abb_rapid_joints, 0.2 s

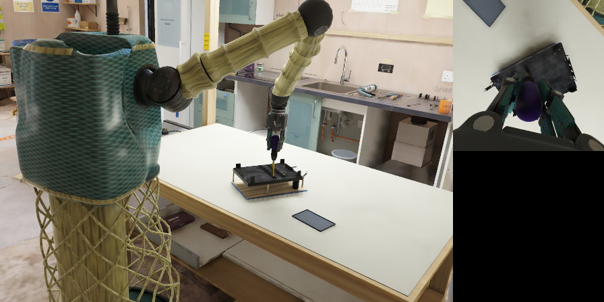R joints 150 53 1 123 104 46 34, 560 -445 227, 1 0 -100, -7 100 0, 32. Torso joints 741. Base. Camera -1062 -978 800, 85 40 -34, 44 -90 4
MoveAbsJ [150.2,53.1,1.4,122.9,104.2,46.3,33.8], vmax, fine, tool0;
g_MoveTo 32.3;
Set_torso [740.6];
Set_base [0.0,0.0,0.0];

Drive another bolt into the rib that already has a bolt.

MoveAbsJ [149.5,53.4,1.5,122.7,103.9,45.9,33.7], vmax, fine, tool0;
g_MoveTo 0.2;
